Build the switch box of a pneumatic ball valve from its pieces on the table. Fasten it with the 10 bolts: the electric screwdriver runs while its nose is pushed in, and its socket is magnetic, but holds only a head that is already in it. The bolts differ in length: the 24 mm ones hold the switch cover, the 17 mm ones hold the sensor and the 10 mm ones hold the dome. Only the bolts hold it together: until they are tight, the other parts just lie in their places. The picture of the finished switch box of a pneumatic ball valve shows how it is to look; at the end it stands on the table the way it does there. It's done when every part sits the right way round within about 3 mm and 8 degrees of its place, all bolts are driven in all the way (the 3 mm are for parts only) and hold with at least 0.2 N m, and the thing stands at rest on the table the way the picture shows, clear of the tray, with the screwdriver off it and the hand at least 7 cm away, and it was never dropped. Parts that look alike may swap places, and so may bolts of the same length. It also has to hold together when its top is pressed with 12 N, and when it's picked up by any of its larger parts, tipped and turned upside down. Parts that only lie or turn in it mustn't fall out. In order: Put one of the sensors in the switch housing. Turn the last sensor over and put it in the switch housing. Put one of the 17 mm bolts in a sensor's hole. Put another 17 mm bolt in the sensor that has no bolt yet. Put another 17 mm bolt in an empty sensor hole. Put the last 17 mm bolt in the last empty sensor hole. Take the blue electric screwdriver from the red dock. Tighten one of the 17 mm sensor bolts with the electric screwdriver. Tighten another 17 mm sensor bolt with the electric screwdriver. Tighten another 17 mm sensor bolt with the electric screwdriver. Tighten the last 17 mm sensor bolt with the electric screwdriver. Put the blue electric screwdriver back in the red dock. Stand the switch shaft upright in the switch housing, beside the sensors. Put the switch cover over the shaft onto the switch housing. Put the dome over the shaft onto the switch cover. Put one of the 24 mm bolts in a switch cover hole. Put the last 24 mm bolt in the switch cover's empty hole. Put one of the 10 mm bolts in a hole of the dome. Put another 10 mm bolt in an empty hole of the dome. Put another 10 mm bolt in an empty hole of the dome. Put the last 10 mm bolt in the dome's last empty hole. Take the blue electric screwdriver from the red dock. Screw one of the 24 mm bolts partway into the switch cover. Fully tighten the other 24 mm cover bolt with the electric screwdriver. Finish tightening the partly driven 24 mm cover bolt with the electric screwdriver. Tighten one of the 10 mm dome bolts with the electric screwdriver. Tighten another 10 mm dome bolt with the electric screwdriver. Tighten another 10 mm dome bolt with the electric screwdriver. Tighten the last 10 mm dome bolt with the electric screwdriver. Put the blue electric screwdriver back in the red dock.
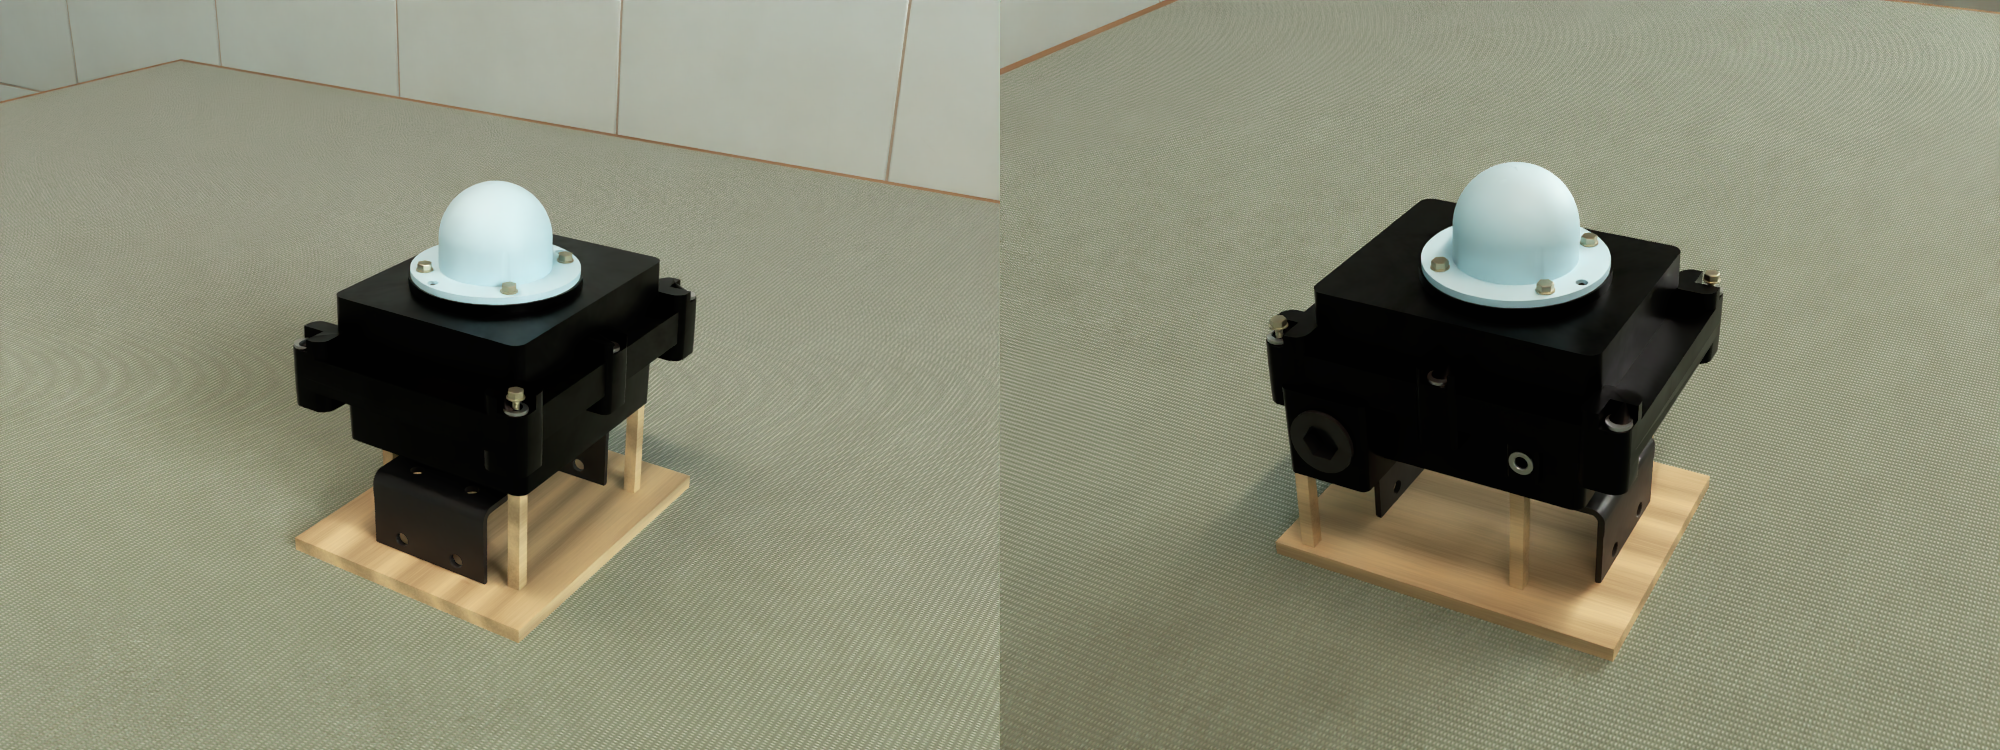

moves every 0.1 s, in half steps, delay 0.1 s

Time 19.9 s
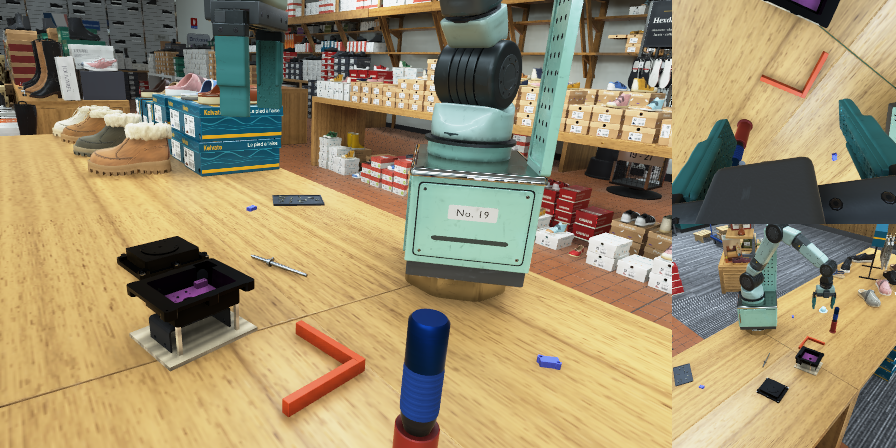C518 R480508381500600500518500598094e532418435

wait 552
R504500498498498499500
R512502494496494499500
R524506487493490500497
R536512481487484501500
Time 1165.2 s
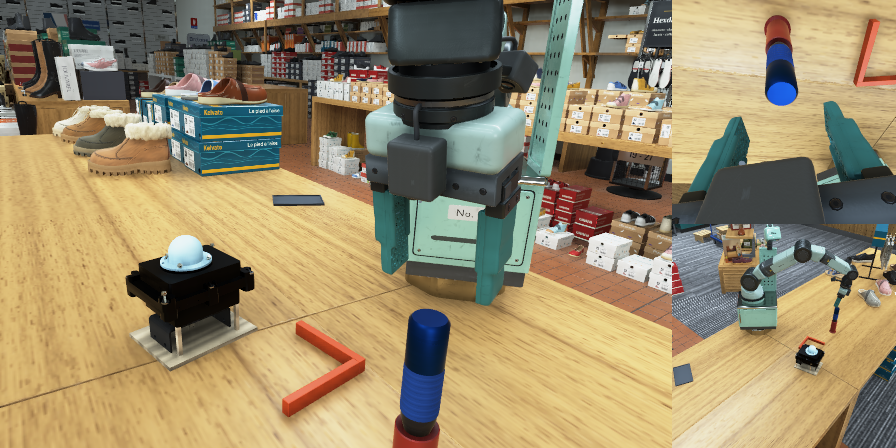C518 R523535335512598517420500560069e533446398

R500500500500500500497
hold
hold
hold
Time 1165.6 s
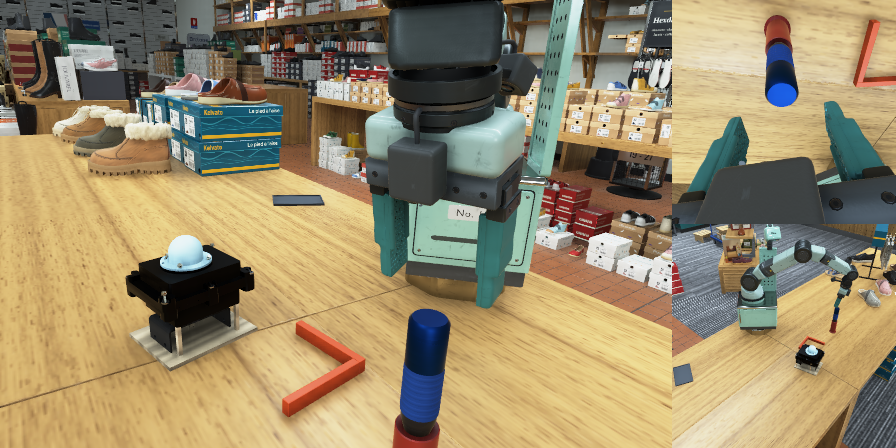C518 R523535335512598517420500560070e533446398

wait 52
R500500500500500500497
R500504500500500500507
R500508500500500500490
R500514500500500500494
R500518500500500500488
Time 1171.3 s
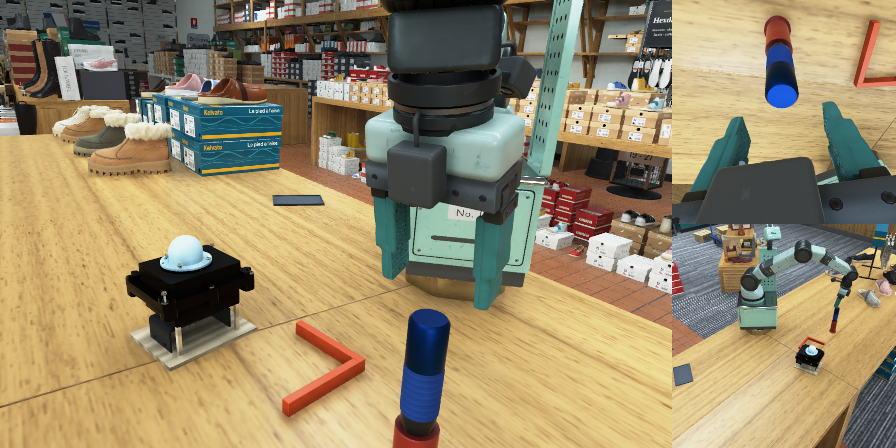C518 R523536335512598517420500560067e532447398

R500526500
R498532499500500500491
R498538499
R500538500
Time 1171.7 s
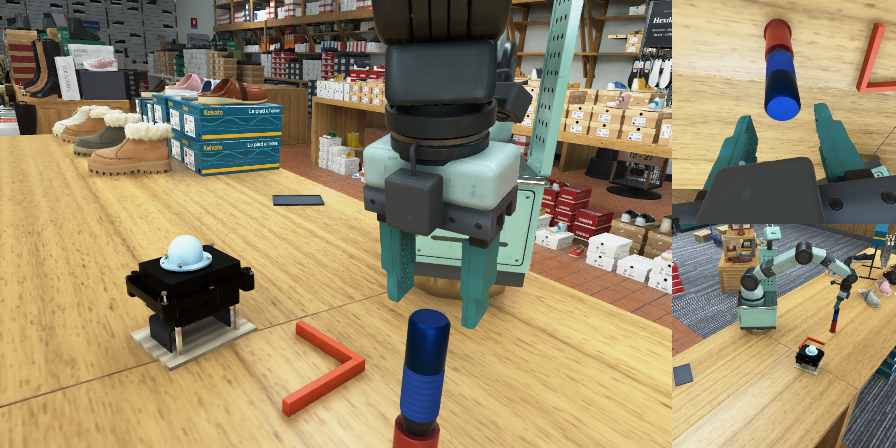C518 R523541334512598517420500560052e532449396

R500538500
R500534500
R500530500
R500524500
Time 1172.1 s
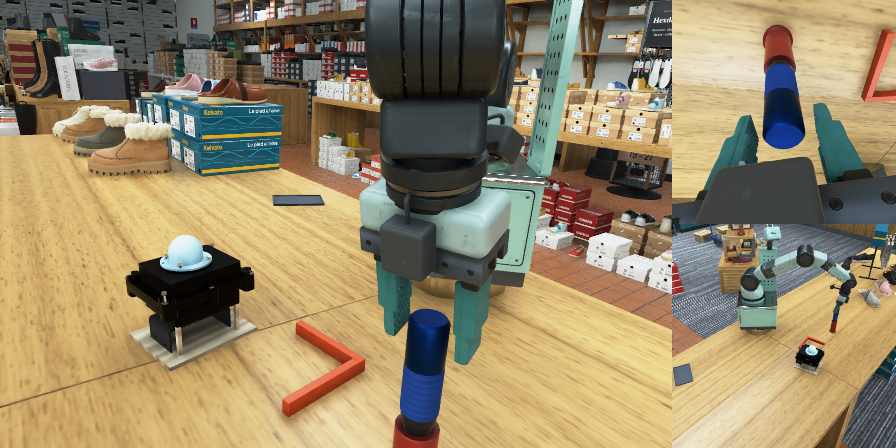C518 R523549334512598517420500560052e531453394

R498516499
R498512499
R500508500
R502506501
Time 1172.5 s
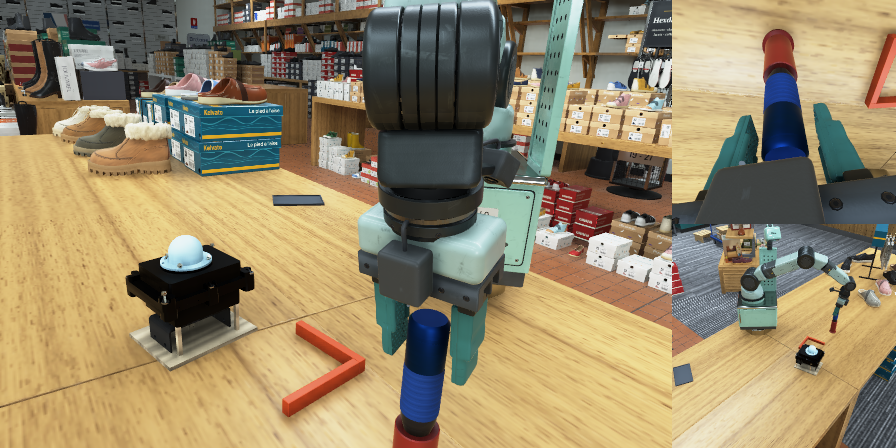C518 R523553334512598517420500560052e530455393

R502504501
R500502500
R500502500500500500460
R500500500500500500460
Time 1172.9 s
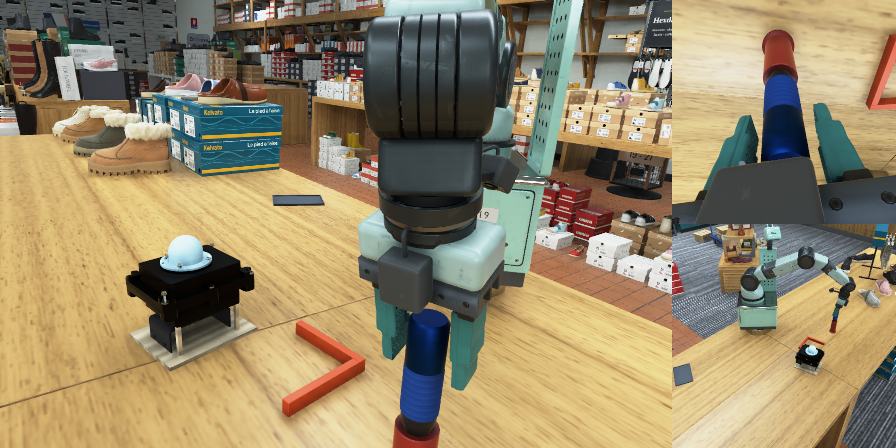C518 R523554334512598517420500560052e530455393

R500500500500500500460
R500500500500500500460
R500500500500500500490
R500500500500500500490
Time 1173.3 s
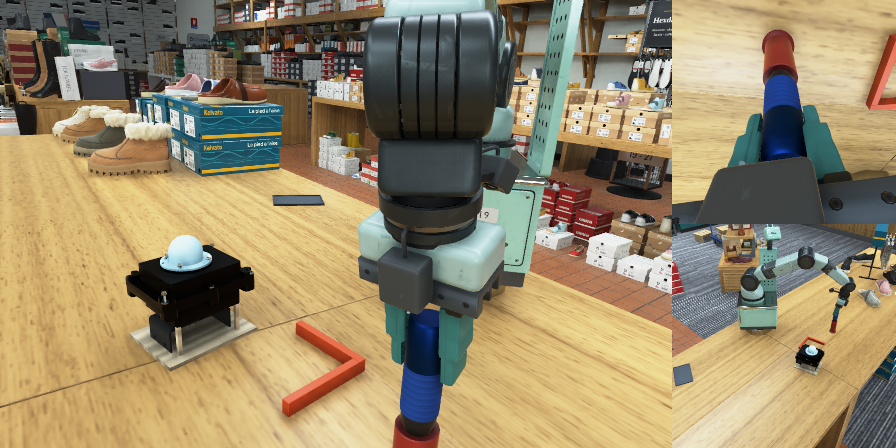C518 R523554334512598517420500560034e530455393

R500500500500500500490
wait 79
R500496500
R500490500
R500482500
R500472500
R500462500
R501450498
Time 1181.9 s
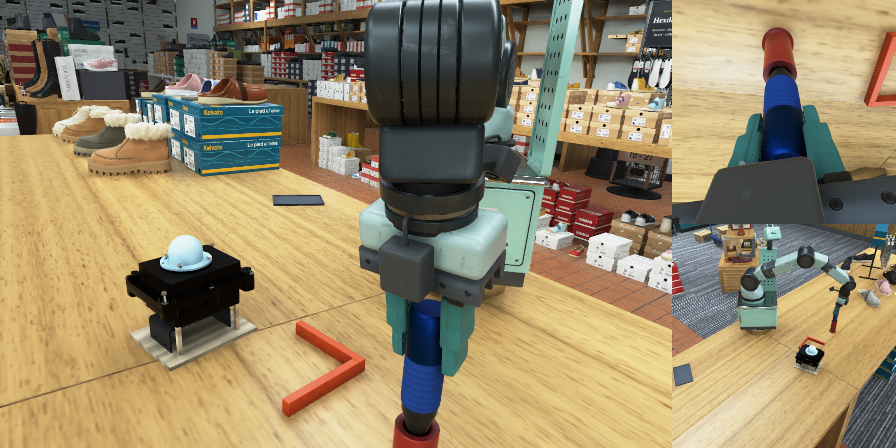C518 R523551335512598517420499560034e531454394

R501440498
R497432500
R493430503
R487430505
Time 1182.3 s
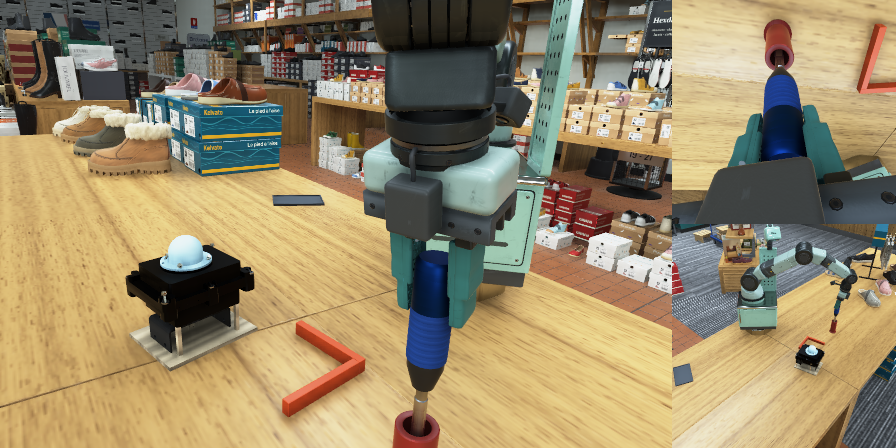C518 R523539335512598517420500560034e532448397

R469436512499498502500
R449448520499496502500
R429462531499496502500
R419476538500494500500
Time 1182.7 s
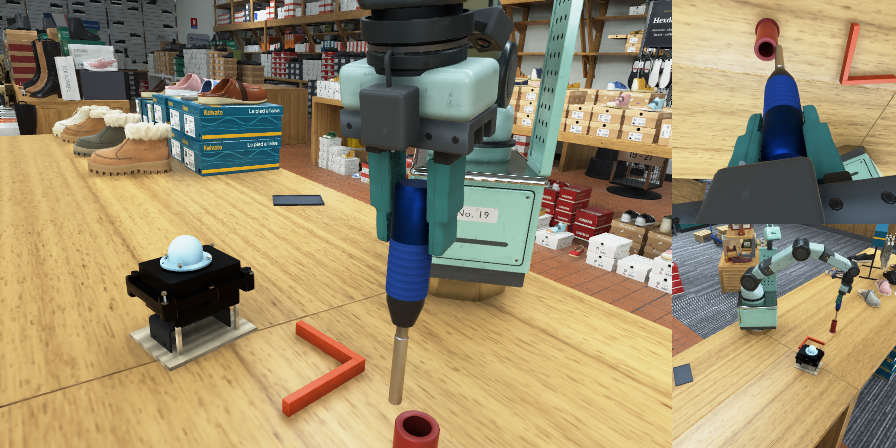C518 R518527336511598517419499559034e531443402

R413482543500494500500
R412486548499494502500
R410488551499494502500
R413490553500492500500
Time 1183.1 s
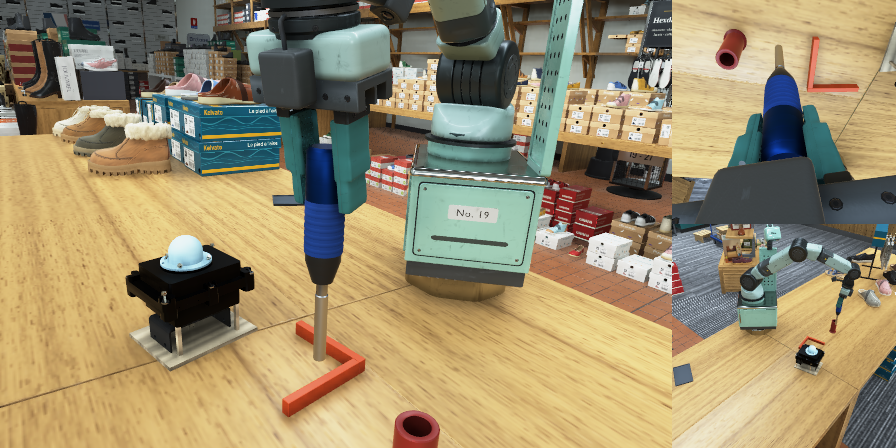C518 R499522346510598516417500555034e523441408

R417492559500492500500
R418492564500494500500
R422492565502494501500
R423494568502494501500
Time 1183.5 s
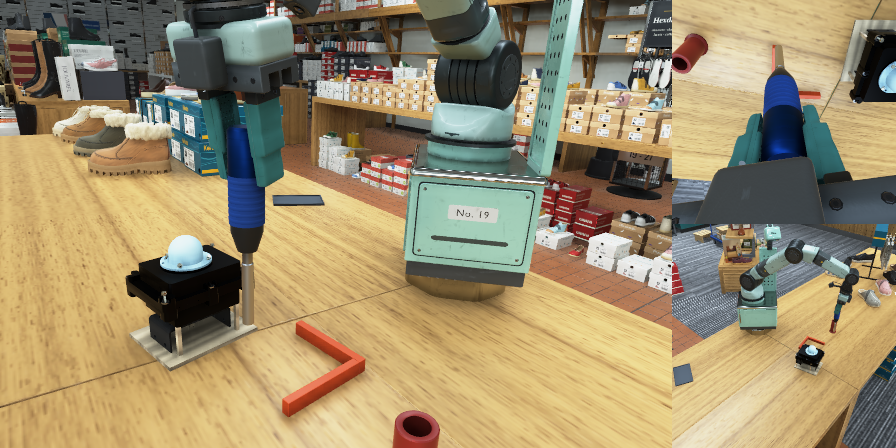C518 R481521358510598517414500551034e516440415

R427496571500492500500
R431498573500492500500
R431500576502494501500
R437504575503494500500
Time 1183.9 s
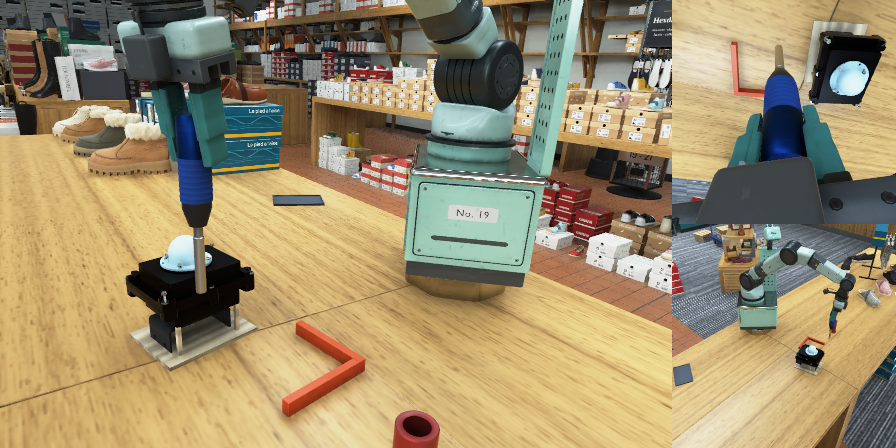C518 R465520373509598518411500546034e510439422

R448510566501494498500
R459514557
R472516539500498500500
R484514523
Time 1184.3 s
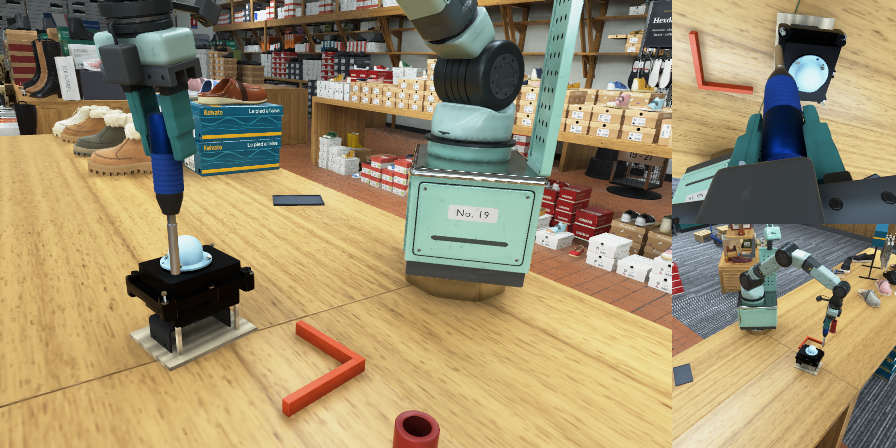C518 R454522387509598519410500543034e505439429

R494510508
R499506502
hold
hold
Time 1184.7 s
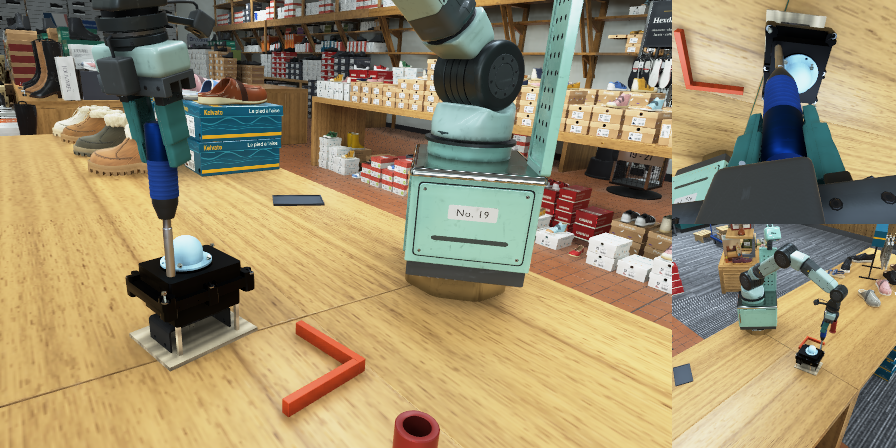C518 R451525390509598519410500543034e504439430

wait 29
R500500500
R500502500
R500504500
R500504500
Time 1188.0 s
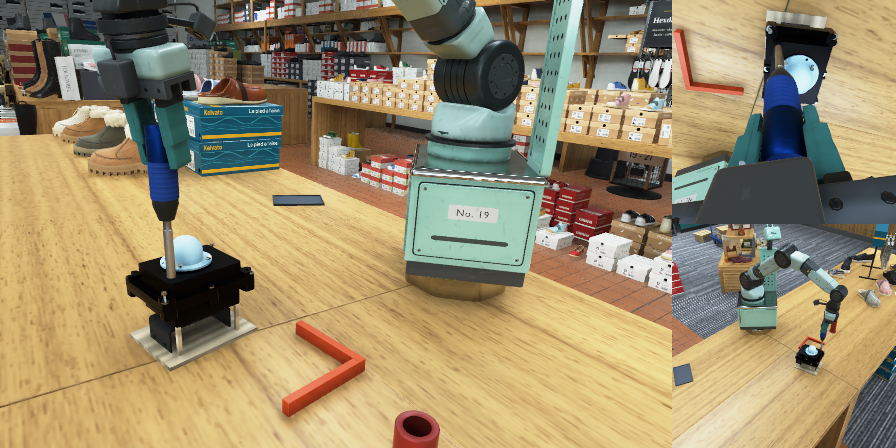C518 R452526390509598519410500543034e503440430

hold
R500500500
R500500500
R500502500
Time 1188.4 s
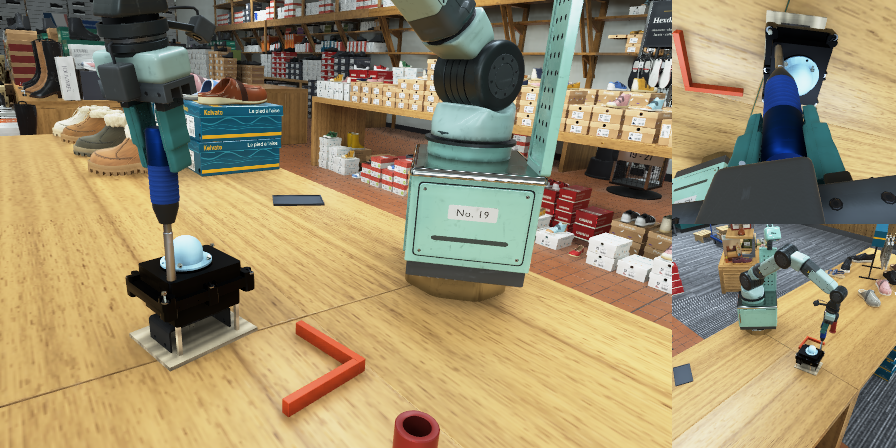C518 R452526390509598519410500543034e503440430

R500502500
R500502500
hold
hold
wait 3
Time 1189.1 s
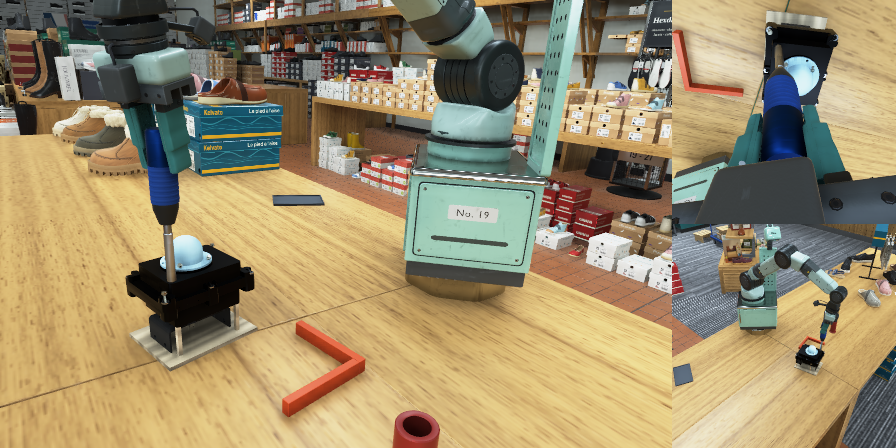C518 R451527390509598519410500543034e503440430

hold
hold
hold
hold
hold
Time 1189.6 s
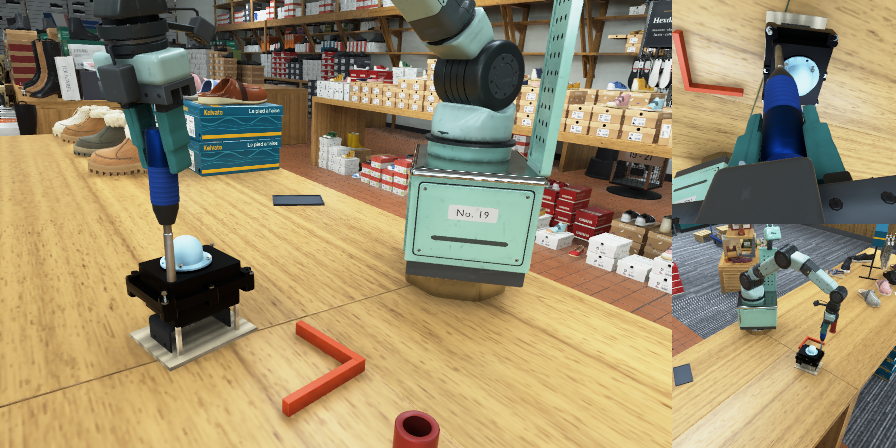C518 R451527390509598519410500543034e503440430

hold
hold
hold
hold
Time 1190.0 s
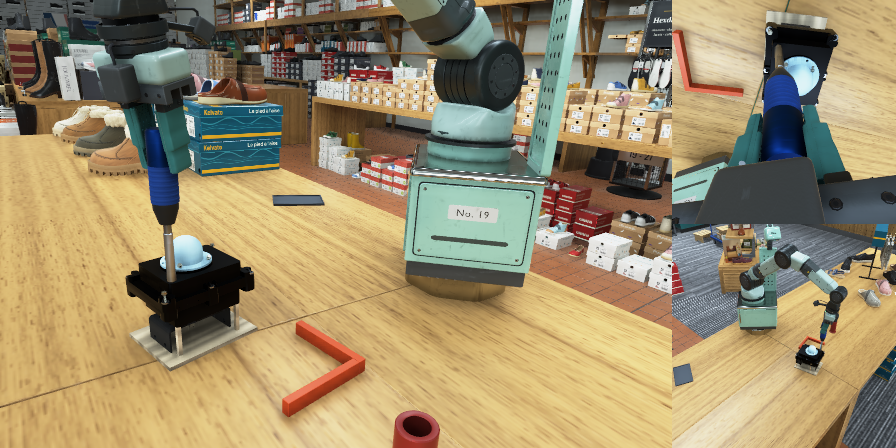C518 R451527390509598519410500543034e503440430

hold
hold
hold
hold
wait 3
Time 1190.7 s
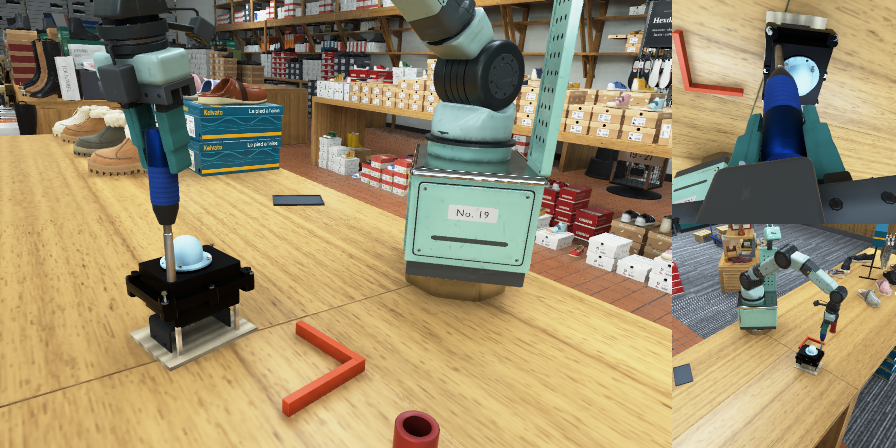C518 R451527390509598519410500543034e503440430

hold
hold
hold
hold
